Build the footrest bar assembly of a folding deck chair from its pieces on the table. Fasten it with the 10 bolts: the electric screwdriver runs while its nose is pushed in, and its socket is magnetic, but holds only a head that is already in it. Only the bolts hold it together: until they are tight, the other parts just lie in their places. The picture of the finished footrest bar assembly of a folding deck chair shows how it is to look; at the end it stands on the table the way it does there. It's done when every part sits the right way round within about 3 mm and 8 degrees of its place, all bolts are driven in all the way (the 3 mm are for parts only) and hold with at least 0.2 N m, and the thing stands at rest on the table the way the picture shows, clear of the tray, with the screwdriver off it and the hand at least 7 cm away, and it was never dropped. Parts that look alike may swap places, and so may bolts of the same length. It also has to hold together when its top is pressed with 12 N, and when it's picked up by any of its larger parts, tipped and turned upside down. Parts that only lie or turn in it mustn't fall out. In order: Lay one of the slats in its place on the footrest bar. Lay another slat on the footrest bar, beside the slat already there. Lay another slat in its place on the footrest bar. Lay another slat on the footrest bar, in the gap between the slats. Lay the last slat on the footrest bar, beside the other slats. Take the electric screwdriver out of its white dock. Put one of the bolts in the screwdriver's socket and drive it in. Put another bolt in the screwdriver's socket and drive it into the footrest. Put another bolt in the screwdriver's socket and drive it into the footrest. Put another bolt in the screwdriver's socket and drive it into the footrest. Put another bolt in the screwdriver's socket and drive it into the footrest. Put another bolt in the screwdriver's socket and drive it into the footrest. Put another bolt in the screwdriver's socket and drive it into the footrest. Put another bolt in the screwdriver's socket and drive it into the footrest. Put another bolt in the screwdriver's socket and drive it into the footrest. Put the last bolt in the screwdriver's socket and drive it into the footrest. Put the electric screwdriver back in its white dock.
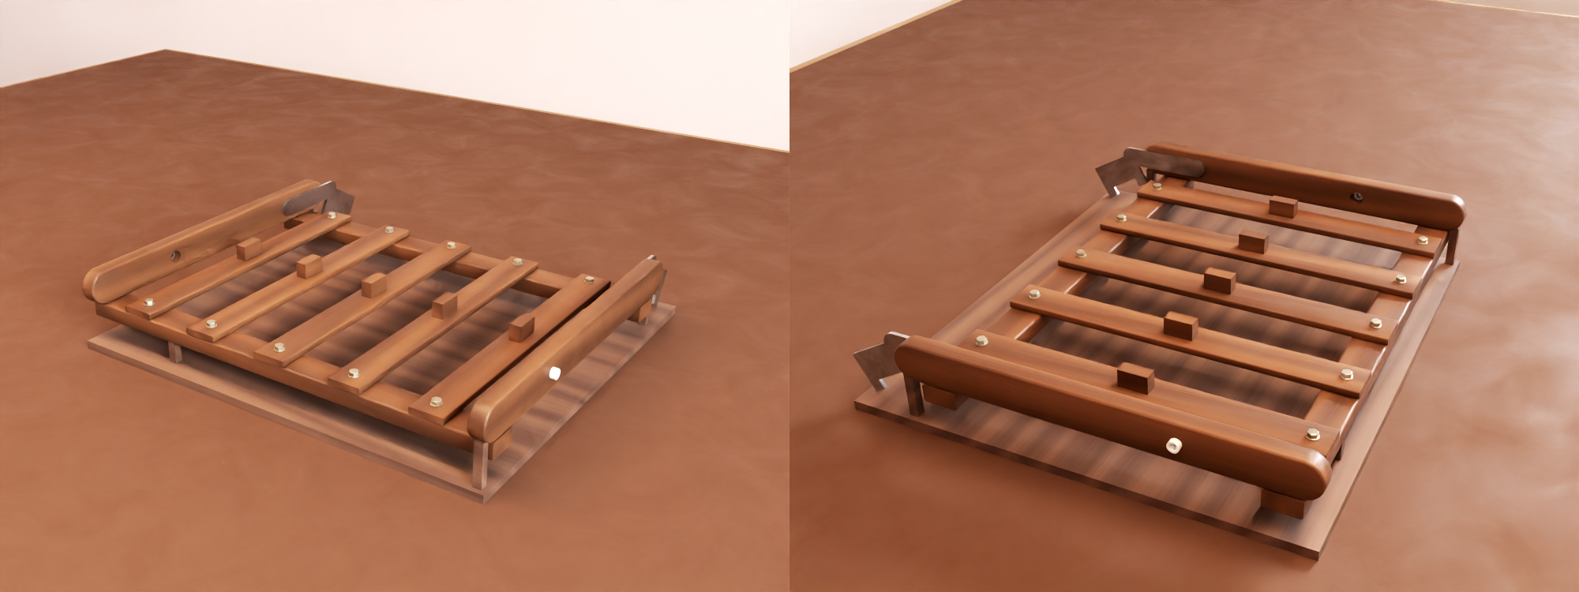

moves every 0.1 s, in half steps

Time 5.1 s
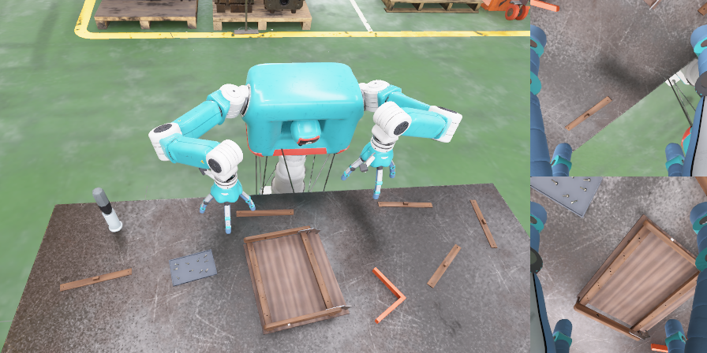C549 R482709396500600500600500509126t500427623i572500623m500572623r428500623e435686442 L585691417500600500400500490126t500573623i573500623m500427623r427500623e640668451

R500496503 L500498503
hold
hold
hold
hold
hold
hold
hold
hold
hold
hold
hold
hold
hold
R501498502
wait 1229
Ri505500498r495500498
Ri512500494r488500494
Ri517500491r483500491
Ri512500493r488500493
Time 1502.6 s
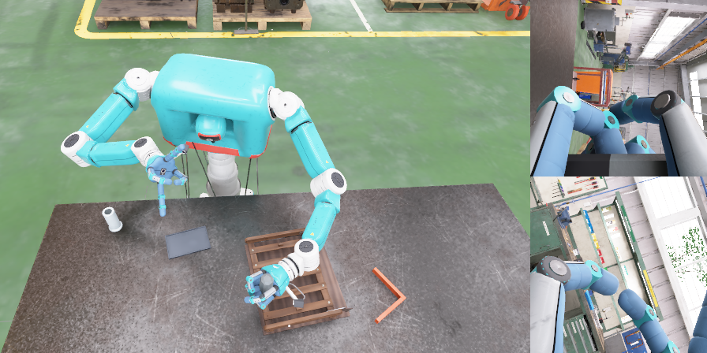C549 R449674393558470424424445464006t500490611i596500609m500509611r404500609e355713458 L499723333422501437546433442000t500499613i505500576m500490575r492500575e563726436

R499432544439480528500e474486511 L524526488490494497500t504499499i515497441m505488443r487495442
R498444550441482531500 L511518495496496498500t504499499i516497442m505488443r487495442
R500456556441482534500 L503510500t504499499i515497441m505488443r487495442
R501470553442484536500 L501502502t504499500i516497442m505488443r487495442
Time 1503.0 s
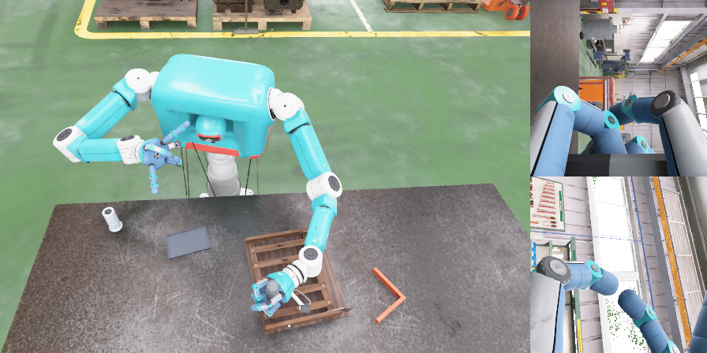C549 R450661404576457451444418487006t500490611i596500609m500509611r404500609e349710460 L502728331424499435547429447000t500499613i505500576m500490575r492500575e561731436

R498488550443484537500 L498500501t504499500i515497441m505488443r487495442
R498500550445484541500 Lt504499500i516497442m505488443r487495442
R494514548447486542500 Lt504499499i515497441m505488443r487495442
R492522545448486544500e488496511 Lt504499499i516497442m505488443r487495442
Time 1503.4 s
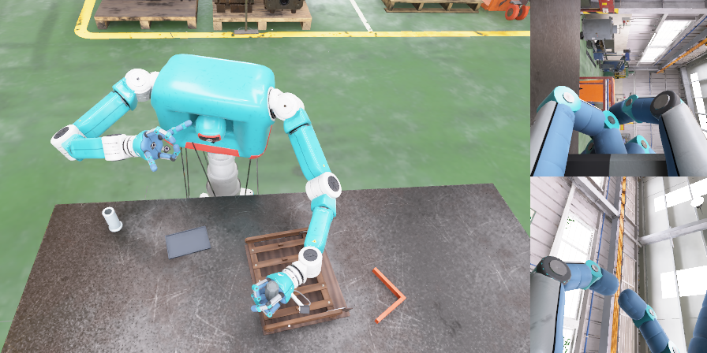C549 R449662415591467477471406520006t500490611i596500609m500509611r404500609e346711463 L502728331424499435547429447000t500499613i505500576m500490575r492500575e561731436

R486536539451486549500 Lt504499499i515497441m505488443r487495442
R481546535452486550500 Lt504500500i516497442m505488443r487495442
R472552529455486551500 Lt504500500i515497441m505488443r487495442
R466554524459486553500 Lt504500500i516497442m505488443r487495442
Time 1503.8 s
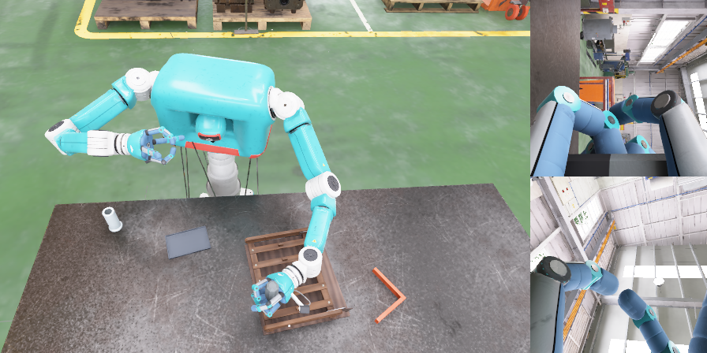C549 R445673422600498493501415552006t500490611i596500609m500509611r404500609e341706466 L502729331424499435547429447000t500500613i505500576m500490575r492500575e560730436

R454562518463486555500e475468517 Lt504499500i515497441m505488443r487495442
R444568510466488556500 Lt504499500i516497442m505488443r487495442
R436568506469490553500 Lt504499500i515497441m505488443r487495442
R432566504473490553500 Lt504499499i516497442m505488443r487495442
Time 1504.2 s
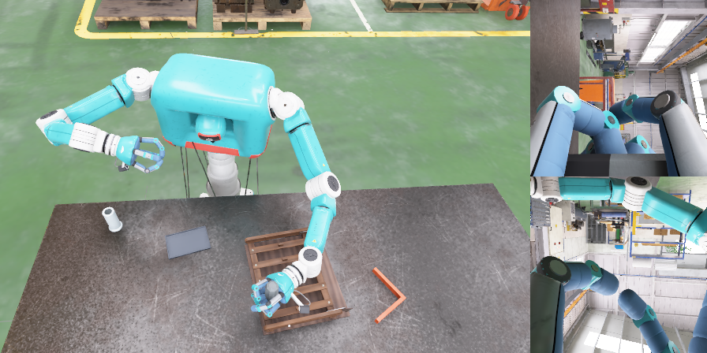C549 R433689424593537497527438574006t500490611i596500609m500509611r404500609e335699470 L502729331424499435547429447000t500500614i505500576m500490575r492500575e560730436

R426558503479490554500 Lt504499499i515497441m505488443r487495442
R421548502482492551500 Lt504499499i516497442m505488443r487495442
R416542502485494552500 Lt504499500i515497441m505488443r487495442
R411538501488494550500 Lt504499500i516497442m505488443r487495442
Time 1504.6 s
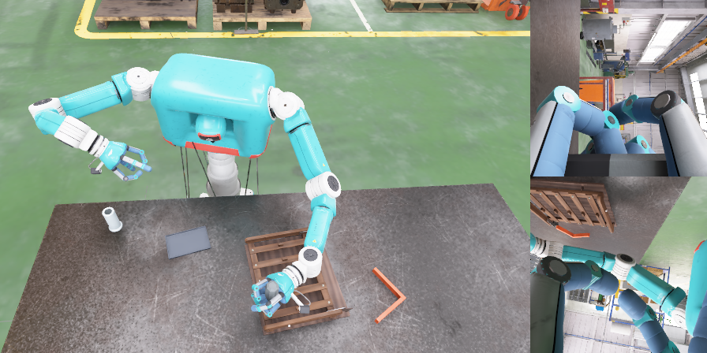C549 R415702424572569495541463583006t500490611i596500609m500509611r404500609e331691476 L502728331424499435547429447000t500499613i505500576m500490575r492500575e560730436

R406532502493494549500 Lt504499500i515497441m505488443r487495442
R403526504494496548500 Lt504499499i516497442m505488443r487495442
R406520509498498546500 Lt504499499i515497441m505488443r487495442
R409516517501500546500 Lt504499499i516497442m505488443r487495442
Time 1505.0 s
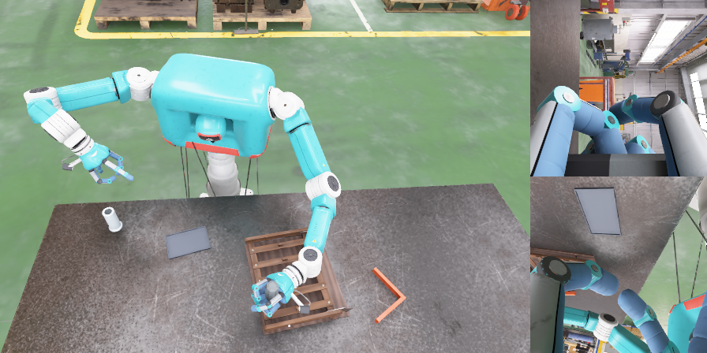C549 R393709424544590493548483586006t500490611i596500609m500509611r404500609e327684481 L502728331424499435547429447000t500499613i505500576m500490575r492500575e560730436

R408512523504500544500 L501496502502500499500t504500500i515497441m505488443r487495442
R408506525505502543500 Lt504500500i516497442m505488443r487495442
R414500524508502539500 L500494503t504499500i515497441m505488443r487495442
R426496520507502531500 Lt504499500i516497442m505488443r487495442
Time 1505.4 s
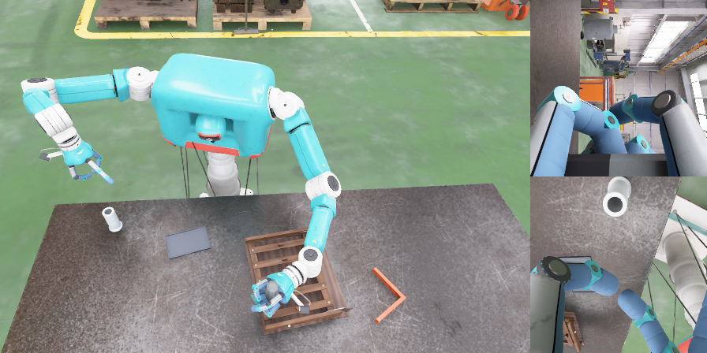C549 R373711428513599496552496585006t500490611i596500609m500509611r404500609e325679486 L502728331424499435547430446000t500500613i505500576m500490575r492500575e560730436

R446494513506502523500 Lt504499499i515497441m505488443r487495442
R464496508503502515500 Lt504499499i516497442m505488443r487495442
R483496504501500509500 Lt504499499i515497441m505488443r487495442
Lt504499500i516497442m505488443r487495442
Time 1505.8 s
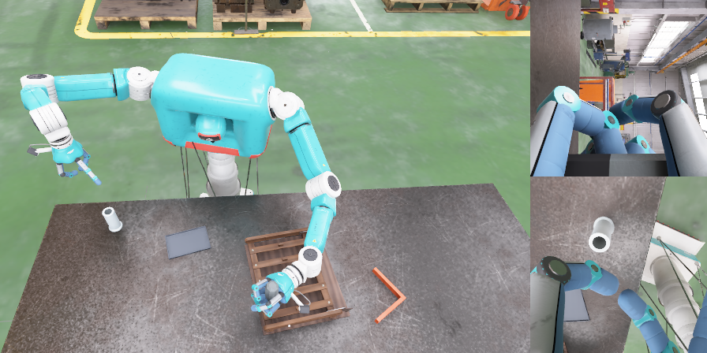C549 R363711430501600499554501584006t500490611i596500609m500509611r404500609e324678488 L502728331424499435547430446000t500499613i505500576m500490575r492500575e560730436

Lt504499500i515497441m505488443r487495442
Lt504499500i516497442m505488443r487495442
Lt504499499i515497441m505488443r487495442
Lt504499499i516497442m505488443r487495442
Lt504499499i515497441m505488443r487495442
Lt504500500i516497442m505488443r487495442
Lt504500500i515497441m505488443r487495442
Lt504499500i516497442m505488443r487495442
Lt504499500i515497441m505488443r487495442
Lt504499500i516497442m505488443r487495442
Lt504499499i515497441m505488443r487495442
Lt504499499i516497442m505488443r487495442
Lt504499499i515497441m505488443r487495442
